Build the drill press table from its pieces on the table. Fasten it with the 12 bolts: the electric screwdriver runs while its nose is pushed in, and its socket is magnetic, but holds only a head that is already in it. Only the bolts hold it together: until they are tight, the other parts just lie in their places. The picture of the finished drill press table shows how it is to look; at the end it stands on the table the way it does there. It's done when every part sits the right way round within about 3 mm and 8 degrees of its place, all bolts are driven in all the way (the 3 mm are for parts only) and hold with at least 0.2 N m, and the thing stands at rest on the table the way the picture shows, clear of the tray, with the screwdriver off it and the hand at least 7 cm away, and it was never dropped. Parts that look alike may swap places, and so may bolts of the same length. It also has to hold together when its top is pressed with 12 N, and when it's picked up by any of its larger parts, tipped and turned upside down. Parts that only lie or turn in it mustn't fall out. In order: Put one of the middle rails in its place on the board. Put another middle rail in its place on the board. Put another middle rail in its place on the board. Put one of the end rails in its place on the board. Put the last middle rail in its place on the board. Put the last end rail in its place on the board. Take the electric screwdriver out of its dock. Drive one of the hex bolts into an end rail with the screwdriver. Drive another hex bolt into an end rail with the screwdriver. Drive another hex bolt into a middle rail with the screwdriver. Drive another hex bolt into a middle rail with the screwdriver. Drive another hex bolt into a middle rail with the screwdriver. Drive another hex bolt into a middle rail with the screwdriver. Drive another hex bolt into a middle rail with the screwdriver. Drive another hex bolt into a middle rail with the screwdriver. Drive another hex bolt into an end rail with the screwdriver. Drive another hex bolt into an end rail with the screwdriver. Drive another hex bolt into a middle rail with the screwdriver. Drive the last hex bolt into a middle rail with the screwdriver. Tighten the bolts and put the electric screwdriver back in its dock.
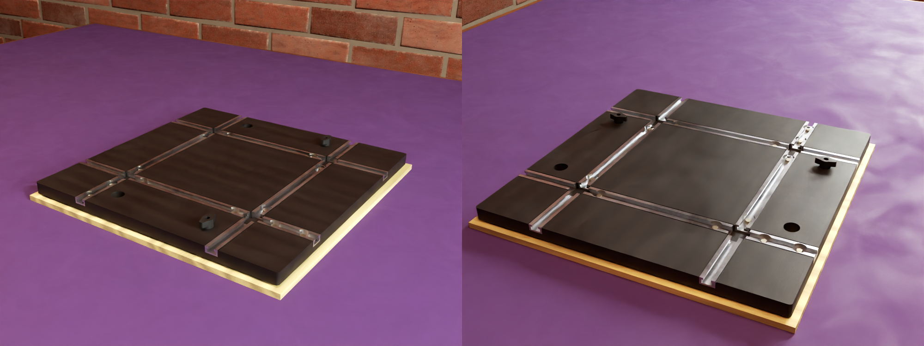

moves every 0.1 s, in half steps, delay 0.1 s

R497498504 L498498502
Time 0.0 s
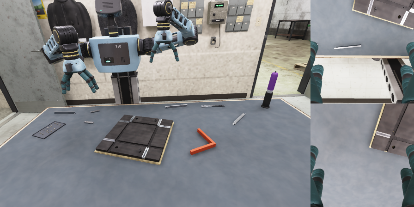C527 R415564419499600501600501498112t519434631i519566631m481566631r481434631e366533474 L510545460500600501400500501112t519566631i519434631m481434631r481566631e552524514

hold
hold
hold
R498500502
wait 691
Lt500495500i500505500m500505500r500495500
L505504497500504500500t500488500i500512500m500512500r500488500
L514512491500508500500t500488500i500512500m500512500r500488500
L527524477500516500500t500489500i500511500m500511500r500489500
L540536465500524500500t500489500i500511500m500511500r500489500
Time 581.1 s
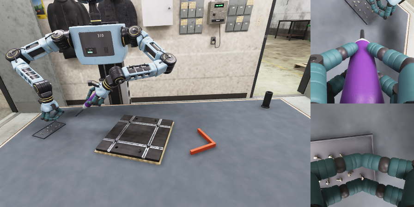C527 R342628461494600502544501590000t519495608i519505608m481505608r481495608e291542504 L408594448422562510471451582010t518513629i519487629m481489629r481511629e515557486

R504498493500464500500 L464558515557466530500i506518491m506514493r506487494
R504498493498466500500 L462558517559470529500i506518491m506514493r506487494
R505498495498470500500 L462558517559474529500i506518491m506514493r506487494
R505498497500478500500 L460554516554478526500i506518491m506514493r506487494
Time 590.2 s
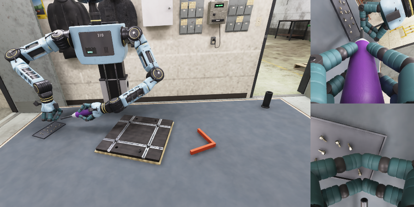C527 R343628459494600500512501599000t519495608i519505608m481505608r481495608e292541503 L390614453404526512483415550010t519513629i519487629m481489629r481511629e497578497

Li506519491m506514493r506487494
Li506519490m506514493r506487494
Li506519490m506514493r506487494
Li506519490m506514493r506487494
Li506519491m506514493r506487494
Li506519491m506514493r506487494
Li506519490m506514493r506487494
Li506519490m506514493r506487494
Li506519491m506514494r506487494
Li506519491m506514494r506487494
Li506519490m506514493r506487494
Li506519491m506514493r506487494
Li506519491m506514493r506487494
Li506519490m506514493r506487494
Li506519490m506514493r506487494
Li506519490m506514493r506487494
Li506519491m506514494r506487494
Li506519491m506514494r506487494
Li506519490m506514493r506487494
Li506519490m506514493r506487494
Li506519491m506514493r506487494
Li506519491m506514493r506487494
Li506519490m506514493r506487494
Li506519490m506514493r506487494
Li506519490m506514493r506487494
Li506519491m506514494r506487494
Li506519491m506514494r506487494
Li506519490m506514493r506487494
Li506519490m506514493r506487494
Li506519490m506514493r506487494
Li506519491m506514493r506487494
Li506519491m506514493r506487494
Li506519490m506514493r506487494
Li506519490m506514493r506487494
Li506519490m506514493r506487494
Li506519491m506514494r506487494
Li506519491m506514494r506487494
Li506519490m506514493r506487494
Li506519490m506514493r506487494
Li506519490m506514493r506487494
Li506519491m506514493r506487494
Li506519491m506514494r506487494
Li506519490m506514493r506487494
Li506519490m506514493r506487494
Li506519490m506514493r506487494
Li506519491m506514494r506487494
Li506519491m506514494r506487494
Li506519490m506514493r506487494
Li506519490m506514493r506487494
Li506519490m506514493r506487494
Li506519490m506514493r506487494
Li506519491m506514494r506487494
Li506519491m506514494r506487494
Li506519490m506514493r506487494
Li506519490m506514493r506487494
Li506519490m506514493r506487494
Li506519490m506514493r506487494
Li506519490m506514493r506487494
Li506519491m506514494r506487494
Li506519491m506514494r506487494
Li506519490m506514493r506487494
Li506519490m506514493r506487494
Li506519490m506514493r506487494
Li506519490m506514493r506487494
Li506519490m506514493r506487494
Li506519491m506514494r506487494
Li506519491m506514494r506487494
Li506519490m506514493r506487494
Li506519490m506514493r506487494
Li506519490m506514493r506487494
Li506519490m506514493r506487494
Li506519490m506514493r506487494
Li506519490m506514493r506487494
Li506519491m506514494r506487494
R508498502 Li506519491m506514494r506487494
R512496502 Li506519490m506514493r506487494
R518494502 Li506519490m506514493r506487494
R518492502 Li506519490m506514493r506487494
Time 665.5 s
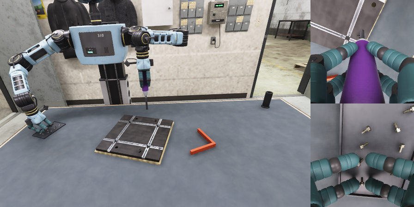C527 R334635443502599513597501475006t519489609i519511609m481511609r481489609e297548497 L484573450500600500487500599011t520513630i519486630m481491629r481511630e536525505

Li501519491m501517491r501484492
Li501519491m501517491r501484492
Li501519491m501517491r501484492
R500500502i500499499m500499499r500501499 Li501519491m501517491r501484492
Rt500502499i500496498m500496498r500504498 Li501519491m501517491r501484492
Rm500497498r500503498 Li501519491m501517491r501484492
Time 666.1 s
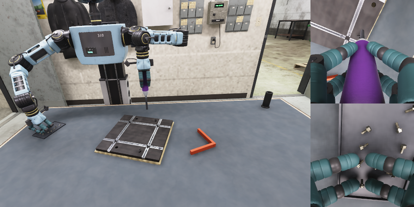C527 R334636443502599513597501475005t519489609i519511609m481511609r481489609e298549497 L484573450500600500487500599011t520513630i519486630m481491629r481511630e536525505

Rr500503498 Li501519491m501517491r501484492
Rt500502499i500498499m500498499r500502499 Li501519491m501517491r502484492
Lt498488495i502519491m502517491r502484492
Rt500501500m500498500 Li502519491m502517491r502484492
Rt500501500i500499499r500501500 Li502519491m502517491r502484492
Ri500498500 Li502519491m502517491r502484492
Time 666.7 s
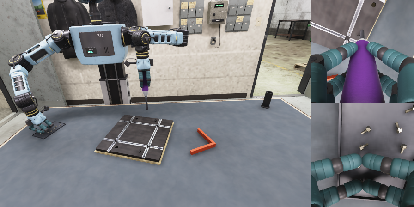C527 R334636443502599513597501475000t519492607i519507607m481507607r481493607e298549497 L484573450500600500487500599011t519513630i519486630m481490629r481511630e536525505

Rr500502500 Li502519491m502517491r502484492
Rt500501500m500499500 Li502519491m502517491r502484492
Li502519491m502517491r502484492
Rm500498500 Li502519491m502517491r502484492
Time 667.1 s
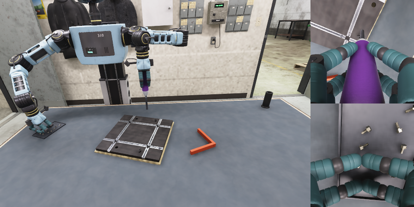C527 R334636443502599513597501475000t519493608i519506608m481507607r481494607e298549497 L484573450500600500487500599011t519513630i519486630m481490629r481511630e536525505

Rt500502500i500498499r500501500 Li502519491m502517491r502484492
Li502519491m502517491r502484492
Rr500502500 Li502519491m502517491r502484492
Rt500502499i500497499m500498499 Li502519491m502517491r502484492
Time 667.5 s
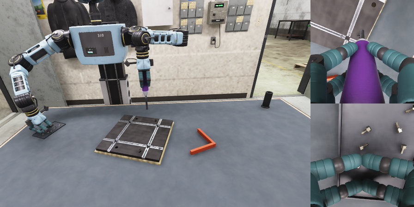C527 R334636443502599513597501475000t519493608i519506608m481506608r481494607e298549497 L484573450500600500487500599011t519513630i519486630m481490629r481511630e536525505

Li502519491m502517491r502484492
Rr500502499 Li502519491m502517491r502484492
Li502519491m502517491r502484492
Rt500503498i500495497m500496498r500504498 Li502519491m502517491r502484492
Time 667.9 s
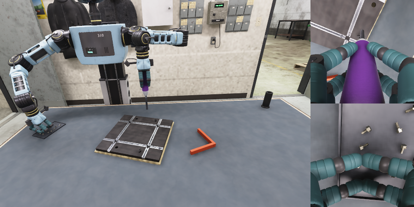C527 R334636443502599513597501475000t519494608i519506608m481505608r481495608e298549497 L484573450500600500487500599011t519513630i519486630m481490629r481511630e536525505

R500500502t500505496i500492494m500493495r500507495 Li502519491m502517491r502484492
Rt500507495i500490492m500490493r500509493 Li502519491m502517491r502484492
Ri500490492m500490492 Li502519491m502517491r502484492
R499500504r500510492 Li502519491m502517491r502484492
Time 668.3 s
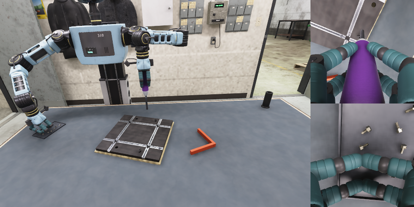C527 R334636443502599513597501475000t519494608i519505608m481505608r481495608e298549497 L484573450500600500487500599011t519513630i519486630m481490629r481511630e536525505

Li502519491m502517491r502484492
Li502519491m502517491r502484492
Li502519491m502517491r502484492
Li502519491m502517491r502484492
Li502519491m502517491r502484492
Li502519491m502517491r502484492
R500496502 Li502519491m502517491r502484492
R500492502 Li502519491m502517491r502484492
R500486502 Li502519491m502517491r502484492
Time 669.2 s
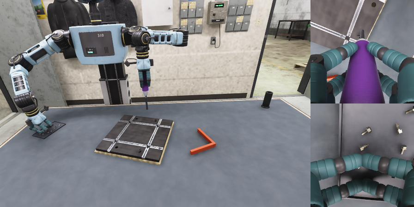C527 R334636443502599513597501475000t519495608i519505608m481505608r481495608e298549497 L484573450500600500487500599011t519513630i519486630m481490629r481511630e536525505

R500480502 Li502519491m502517491r502484492
R500474500 Li502519491m502517491r502484492
R498470500 Li502519491m502517491r502484492
R498470500 Li502519491m502517491r502484492
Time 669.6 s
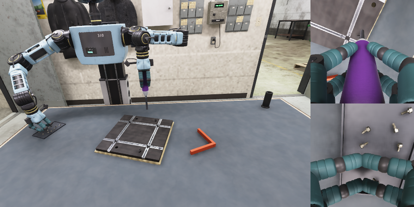C527 R334633443502599513597501475000t519495608i519505608m481505608r481495608e297548498 L484573450500600500487500599011t519513630i519486630m481490629r481511630e536525505

R498474500 Li502519491m502517491r502484492
R500484502 Li502519491m502517491r502484492
Re499492494 Li502519491m502517491r502484492
Li502519491m502517491r502484492
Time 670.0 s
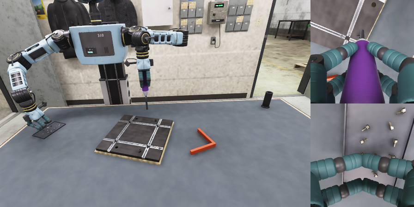C527 R334629443502599513597501475000t519495608i519505608m481505608r481495608e296546498 L484573450500600500487500599011t519513630i519486630m481490629r481511630e536525505

Li502519491m502517491r502484492
Li502519491m502517491r502484491
Li502519491m502517491r502484491
Li502519491m502517491r502484492
Li502519491m502517491r502484492
Li502519491m502517491r502484492
Li502519491m502517491r502484492
Li502519491m502517491r502484492
Li502519491m502517491r502484492
Li502519491m502517491r502484492
R500498502 L498496502500498502500i502519491m502517491r502484492
R500498500500496500500 L490496500501494504500i502519491m502517491r502484492
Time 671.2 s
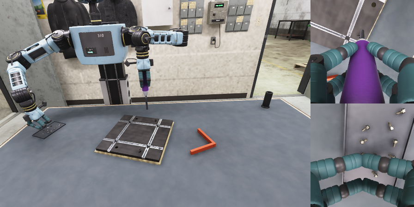C527 R334629443502599513597501475000t519495608i519505608m481505608r481495608e296545498 L484573450500600500487500599011t519513630i519486630m481490629r481511629e536525505

R500498500500490500500 L478496497502488511500i502519491m502517491r502484492
R498498500500480500500 L460498494503478517500i502519491m502517491r502484492
R498498500500472500500 L443500490505468526500i502519491m502517491r502484492
R496498497500464500500 L425506488508458532500i502519491m502517491r502484492e489510473
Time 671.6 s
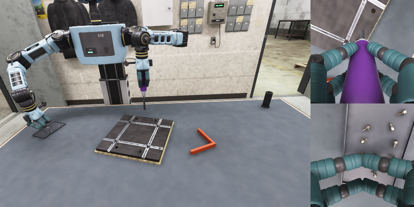C527 R334629442502599513598501480000t519495608i519505608m481505608r481495608e296545497 L481573449495600501481498598011t519513630i519486630m481490629r481511629e536526504

R496498497500458500500 L411512487513452537500i502519491m502517491r502484492
R496498497500452500500 L401516483518446543500i502519491m502517491r502484492
R498498500500450500500 L395518482522444543500i502519491m502517491r502484492
R496496499500450500500 L393524482525444544500i502519491m502517491r502484492
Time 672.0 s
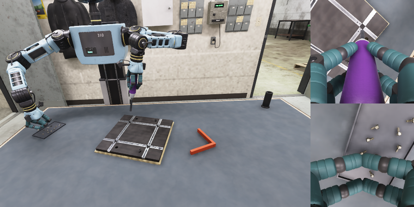C527 R334629442499599513600501503000t519495608i519505608m481505608r481495608e296545496 L466575446476597504458486590011t519513630i519486630m481490629r481511629e534529499

R496496497500450500500 L392530481527446545500i502519491m502517491r502484492
R496496497500450502500 L390534479532448543500i502519491m502517491r502484492
R496498497498450502500 L388538477534450542500i502519491m502517491r502484492e467546460
R496498497500450500500 L386544478536452542500i502519491m502517491r502484492
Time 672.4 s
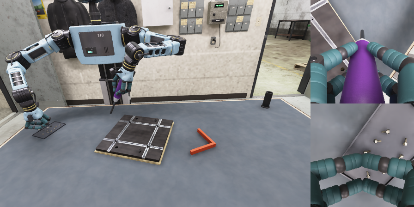C527 R333628442495599513595501532000t519495608i519505608m481505608r481495608e297545495 L448580443451587507440461569011t519513630i519486630m481490629r481511629e530535493

R496498497500450500500 L386550480538454541500i502519491m502517491r502484492
R496496497500450500500 L385554482541458539500i502519491m502517491r502484492
R496496497500450500500 L385558482543460540500i502519491m502517491r502484492
R496498497500450500500 L385562484545464538500i502519491m502517491r502484492
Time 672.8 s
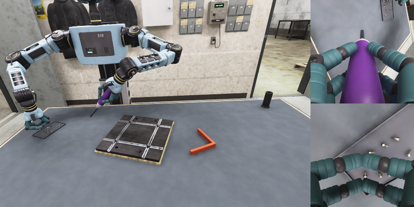C527 R332628441491599510582501558000t519495608i519505608m481505608r481495608e297544495 L428588438431572510437434541011t519513630i519486630m481490629r481511629e523544486

R496498497500450500500 L387564484546468536500i502519491m502517491r502484492
R496498497500450500500 L386564486546470534500i502519491m502517491r502484492
R496496497500452500500 L386564488546474534500i502519491m502517491r502484492
R496496497500452500500 L386566490544476532500i502519491m502517491r502484492e398574491
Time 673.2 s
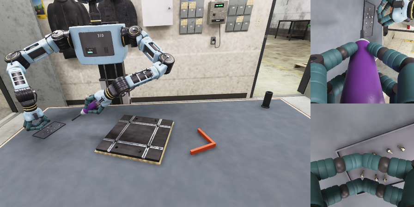C527 R332628440489599508562501579000t519495608i519505608m481505608r481495608e297544495 L409598435416553512448415509011t519513630i519486630m481490629r481511629e511558482

R496496499500452500500 L389564493542480531500i502519491m502517491r502484492
R496498499500450500500 L396558497537482526500i502519491m502517491r502485492
R498498500498452500500 L408548499530486521500i502519491m502517491r502485492
R498498500498458500500 L424538500523490515500i502519491m502517491r502485492
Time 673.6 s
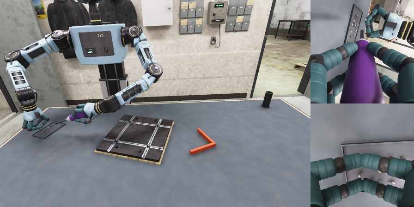C527 R331628440488599504537501593000t519495608i519505608m481505608r481495608e296543495 L390608433407533513465408481011t519513630i519486630m481490629r481511629e493569481

R500496500500466500500 L442528502514494509500i502519491m502517491r502485493
R500496500500474500500 L460518504507496506500i502519491m502517491r502485493
R502496500500482502500 L476508505i502519491m502517491r502485493
R502498500500490502500 Li502519491m502517491r502485493
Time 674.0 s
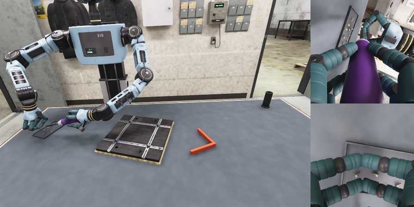C527 R330628439487599501516501599000t519495608i519505608m481505608r481495608e296543495 L379614433404525513472409470011t519513630i519486630m481490629r481510629e481574481

L497498504500500500500i502519491m502517491r502485493
R502498502500498500500 Li502519491m502517491r502485493
L502498502i502519491m502517491r502485493
Li502519491m502517491r502485493
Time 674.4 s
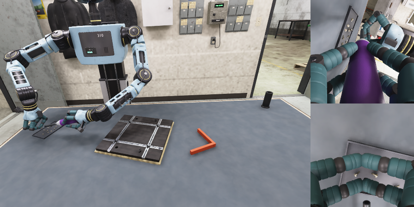C527 R330628439487599501512501599000t519495608i519505608m481505608r481495608e296543495 L377614433404525512472409469011t519513630i519486630m481490629r481510629e479574481

Li502519491m502517491r502485493
Li502519491m502517491r502485493
Li502519491m502517491r502485493
Li502519491m502517491r502485493
Li502519491m502517491r502485493
Li502519491m502517491r502485493
Li502519491m502517491r502485493
Li502519491m502517491r502485493
Li502519491m502517491r502485493
Li502519491m502517491r502485493
Li502519491m502517491r502485493
Li502519491m502517491r502485493
Li502519491m502517491r502485493
Li502519491m502517491r502485493
Li502519491m502517491r502485493
Li502519491m502517491r502485493
Li502519491m502517491r502485493
Li502519491m502517491r502485493
Li502519491m502517491r502485493
Li502519491m502517491r502485493
Li502519491m502517491r502485493
Li502519491m502517491r502485493
Li502519491m502517491r502485493
Li502519491m502517491r502485493
Li502519491m502517491r502485493
Li502519491m502517491r502485493
Li502519491m502517491r502485493
Li502519491m502517491r502485493
Li502519491m502517491r502485493
Li502519491m502517491r502485493
Li502519491m502517491r502485493
Li502519491m502517491r502485493
Li502519491m502517491r502485493
Li502519491m502517491r502485493
Li502519491m502517491r502485493
Li502519491m502517491r502485493
Li502519491m502517491r502485493
Li502520491m502517491r502485493
Li502520491m502517491r502485493
Li502520491m502517491r502485493
Li502520491m502517491r502485493
Li502520491m502517491r502485493
Li502520491m502517491r502485493
Li502520491m502517491r502485493
Li502520491m502517491r502485493
Li502520491m502517491r502485493
Li502520491m502517491r502485493
Li502520491m502517491r502485493
Li502520491m502517491r502485493
Li502520491m502517491r502485493
Li502520491m502517491r502485493
Li502520491m502517491r502485493
Li502520491m502517491r502485493
Li502520490m502517491r502485492
Li502520490m502517491r502485492
Li502520491m502517491r502485493
Li502520491m502517491r502486493
Li502520491m502517491r502486493
Li502520490m502517491r502486493
Li502520490m502517491r502486493
Li502520490m502517491r502486493
Li502520490m502517491r502486493
Li502520490m502517491r502486493
Li502520490m502517491r502486493
Li502520490m502517491r502486493
Li502520490m502517491r502486493
Li502520490m502517491r502486493
L502496502491502502500i502520490m502517491r502486493
L502496502479506504500i502520490m502517491r502486493
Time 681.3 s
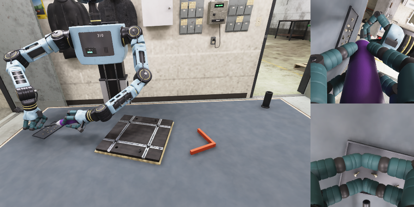C527 R330628439487599501512501599000t519495608i519505608m481505608r481495608e296542495 L377614434404525512472409470011t519513630i519486630m481490629r481510629e479574481

L500498502469508504500i502520490m502517491r502486493
L500498502464510505500i502520490m502517491r502486493
L500498502471508504500i502520490m502517491r502486493
L502496502481506502500i502520490m502517491r502486493
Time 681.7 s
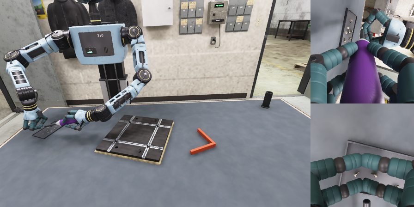C527 R330628439487599501512501599000t519495608i519505608m481505608r481495608e296542495 L377614434404525513473405486011t519513630i519486630m481490629r481510629e479574482

Li502520490m502517491r502486493
Li502520490m502517491r502486493
Li502520490m502517491r502486493
L502498502i502520490m502517491r502486493
Li502520490m502517491r502486493
Li502520490m502517491r502486493
Li502520490m502517491r502486493
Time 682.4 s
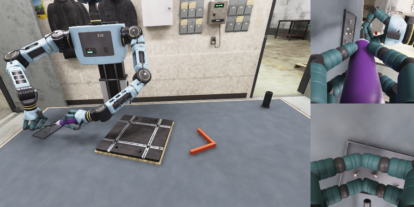C527 R330628439487599501512501599000t519495608i519505608m481505608r481495608e296542495 L377614434404525513473404492011t519513630i519486630m481490629r481510629e478575482

Li502520490m502517491r502486493
Li502520490m502517491r502486493
Li502520490m502517491r502486493
Li502520490m502517491r502486493
Li502520490m502517491r502486493
Li502520490m502517491r502486493
Li502520490m502517491r502486493
Li502520490m502517491r502486493
Li502520490m502517491r502486493
Li502520490m502517491r502486493
Li502520490m502517491r502486493
Li502520490m502517491r502486493
Li502520490m502517491r502486493
Li502520490m502517491r502486493
Li502520490m502517491r502486493
Li502520490m502517491r502486493
Li502520490m502517491r502486493
Li502520490m502517491r502486493
Li502520490m502517491r502486493
Li502520490m502517491r502486493
Li502520490m502517491r502486493
Li502520490m502517491r502486493
Li502520490m502517491r502486493
Li502520490m502517491r502486493
Li502520490m502517491r502486493
Li502520490m502517491r502486493
Li502520490m502517491r502486493
Li502520490m502517491r502486493
Li502520490m502517491r502486493
Li502520490m502517491r502486493
Li502520490m502517491r502486493
Li502520490m502517491r502486494
Li502520490m502517491r502486494
Li502520490m502517491r502486493
Li502520490m502517491r502486493
Li502520490m502517491r502486493
Li502520490m502517491r502486493
Li502520490m502517491r502486493
Li502520490m502517491r502486493
Li502520490m502517491r502486493
Li502520490m502517491r502486493
Li502520490m502517491r502486493
Li502520490m502517491r502486493
Li502520490m502517491r502486493
Li502521490m502517491r502486493
Li502521490m502517491r502486493
Li502520490m502517491r502486493
Li502520490m502517491r502486493
Li502521490m502517491r502486493
Li502521490m502517491r502486493
Li502521490m502517491r502486493
Li502521490m502517491r502486493
Li502521490m502517491r502486493
Li502521490m502517491r502486493
Li502521490m502517491r502486493
Li502521490m502517491r502486493
Li502521489m502517491r502486493
Li502521489m502517491r502486493
Li502521490m502517491r502486493
Li502520490m502517491r502486493
Li502520490m502517491r502486493
Li502521490m502517491r502486493
Li502521490m502517491r502486493
Li502521490m502517491r502486493
Li502521490m502517491r502486493
Li502521490m502517491r502486493
Li502521490m502517491r502486493
Li502521489m502517491r503486493
Li502521489m502517491r503486493
Li502521490m502517491r503486493
Li502521490m502517491r503486493
Li502521490m502517491r503486493
R505496503500504500500 Li502521489m502517491r503486493
R509494506500506500500 Li502521489m502517491r503486493
R513494507500508500500 Li502521489m502517491r503486493
R515494507500510500500 Li502521490m502517491r503486493
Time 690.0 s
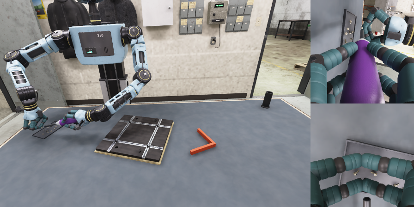C527 R331627440487599501514501599000t519495608i519505608m481505608r481495608e296542495 L377614434404525513473404492011t519513630i519486630m481490629r481510629e478575482

R514494509500510500500 Li502521490m502517491r503486493
R512494509500510500500 Li502521489m502517491r503486493
R511494506 Li502521489m502517491r503486493
R509496504 Li502521489m502517491r503486493
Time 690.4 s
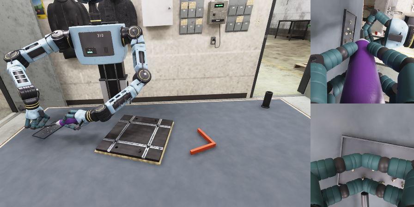C527 R333627441487599502519501598000t519495608i519505608m481505608r481495608e296543495 L377614434404525513473404492011t519513630i519486630m481490629r481510629e478575482

R510498502 Li502521490m502517491r503486493
Li502521490m502517491r503486493
R506498501 Li502521489m502517491r503486493
R506496501 Li502521489m502517491r503486493
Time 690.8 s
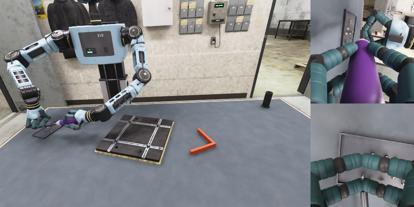C527 R334626441487599502520501598000t519495608i519505608m481505608r481495608e296543495 L377614434404525513473404492011t519513630i519486630m481490629r481510629e478575482

R506496501 Li502521489m502517491r503486493
R506496501 Li502521489m502517491r503486493
Li502521489m502517491r503486493
Rr500509493 Li502521489m502517491r503486493
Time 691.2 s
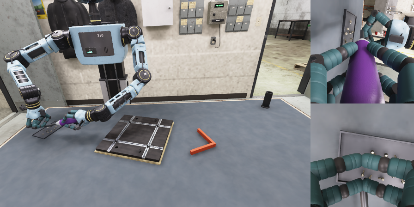C527 R334626441487599502520501598000t519495608i519505608m481505608r481495608e297543495 L377614434404525513473404492011t519513630i519486630m481490629r481510629e478575482

R504498503 Li502521489m502517491r503486493
Li502521489m502517491r503486493
Li502521489m502517491r503486493
Li502521489m503517491r503486493
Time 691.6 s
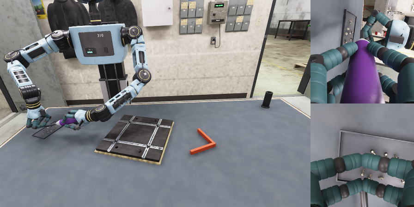C527 R335626441487599502520501598000t519495608i519505608m481505608r481495608e297543495 L377614434404526513473404492011t519513630i519486630m481490629r481510629e478575482

Li502521489m503517491r503486493
Li502521489m503517491r503486493
Li502521489m503517491r503486493
Li502521489m503517491r503486493
Li502521489m503517491r503486493
Li502521489m503517491r503486493
Li503521489m503517491r503486493
Li503521489m503517491r503486493
Li503521489m503517491r503486493
Li503521489m503517491r503486493
Li503521489m503517491r503486493
Li503521489m503517491r503486493
Li503521489m503517491r503486493
Li503521489m503517491r503486493
Li503521489m503517491r503486493
Li503521489m503517491r503486493
Li503521489m503517491r503486493
Li503521489m503517491r503486493
Li503521489m503517491r503486493
Li503521489m503517491r503486493
Li503521489m503517491r503486493
Li503521489m503517491r503486493
Li503521489m503517491r503486493
Li503521489m503517491r503486493
Rt500505496i500492494m500492493r500507494 Li503521489m503517491r503486493
Rt500504498i500494496m500494495r500506496 Li503521489m503517491r503486493
Rt500503498i500495497m500495496r500505497 Li503521489m503517491r503486493
Rt500503498i500496497r500504497 Li503521489m503517491r503486493
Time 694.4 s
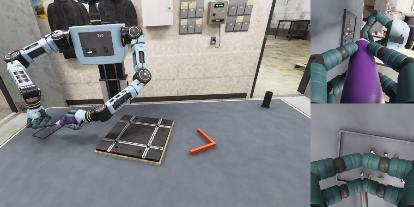C527 R335626441487599502520501598000t519494608i519505608m481505608r481495608e297543495 L377614434404526513473404492011t519513630i519486630m481490629r481510629e478575482

Rt500503498i500496497m500496497r500503498 Li503521489m503517491r503486493
R498498502 Li503521489m503517491r503486493
R496500501t500502499i500496498m500497498 Li503521489m503517491r503486493
R491500502i500497498r500502499 Li503521489m503517491r503486493
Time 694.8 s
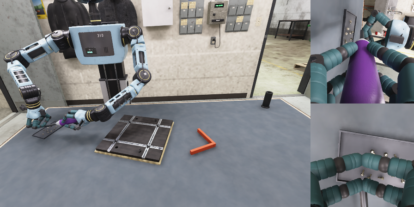C527 R334626441487599502520501598000t519494608i519506608m481505608r481495608e297543495 L377614434404526513473404492011t519513630i519486630m481490629r481510629e478575482

R489502504 Li503521489m503516491r503486493
R487502503 Li503521489m503516491r503486493
R485502503 Li503521489m503517491r503486493
R485502501 Li503521489m503517491r503486493
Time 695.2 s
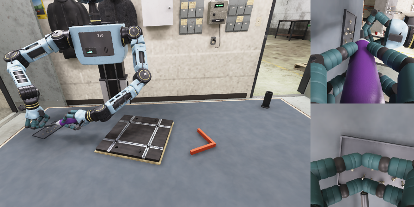C527 R332627441487599502520501598000t519494609i519506609m481505608r481495608e296543495 L377614434404525513473404492011t519513630i519486630m481490629r481510629e478575482

R485502501 Li503521489m503517491r503486493
R489502502 Li503521489m503516491r503486493
R493500503 Li503521489m503516491r503486493
Li503521489m503516491r503486493
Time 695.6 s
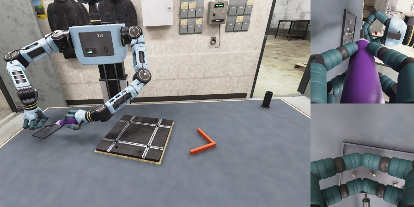C527 R330627441487599502520501598000t519494609i519506609m481505608r481495608e295542496 L377614434404525513473404492011t519513630i519486630m481490629r481510629e478575482

R500498502 Li503521489m503517491r503486493
Li503521489m503517491r503486493
Li503521489m503516491r503486493
Li503521489m503516491r503486493
Li503521489m503516491r503486493
Li503521489m503517491r503486493
Li503521489m503517491r503486493
Li503521489m503516491r503486493
Li503521489m503516491r503486493
Li503521489m503516491r503486493
Li503521489m503516491r503486493
Li503521489m503516491r503486493
Li503521489m503516491r503486493
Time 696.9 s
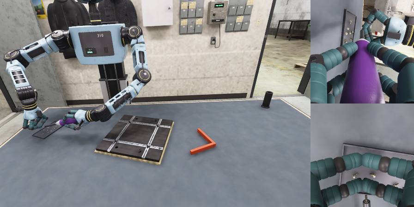C527 R329627441487599502520501598000t519494609i519506609m481505608r481495608e295542496 L377614434404525513473404492011t519513630i519486630m481490629r481510629e478575482

Li503521489m503516491r503486493
Li503521489m503516491r503486493
Li503521489m503516491r503486493
Li503521489m503516491r503486493
Li503521489m503516491r503486493
Li503521489m503516491r503486493
Li503521489m503516492r503486493
Li503521489m503516492r503486493
Li503521489m503516492r503486493
Li503521489m503516491r503486493
Li503521489m503516491r503486493
Li503521489m503516491r503486493
Li503521489m503516492r503486493
Li503521489m503516492r503486493
Li503521489m503516492r503486493
Li503521489m503516492r503486493
Li503521489m503516492r503486493
Li503521489m503516492r503486493
Li503521489m503516492r503486493
Ri500497498 L506496501i503521489m503516492r503486493
R504498501500496500500t500500499i500499499m500500499r500500499 L515492499496500499500i503521489m503516492r503486493
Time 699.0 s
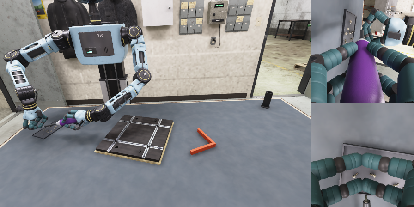C527 R329627441487599502520501598000t519494609i519506609m481505608r481495608e295542496 L377614434404525513473404492011t519513630i519486630m481490629r481510629e478575482

R504498501500490500500t500497500i500503500m500504500r500496500 L528484494491502494500i503521489m503516492r503486493e529486490
R506498501500480500500t500495500i500505500m500506501r500494501 L548476488486504489500i503521489m503516492r503486493
R506496501500472498500 L567466481481506486500i503521489m503516492r503486493
R508496500498464498500e498490498 L587456475475508481500i503521489m503516492r503486493
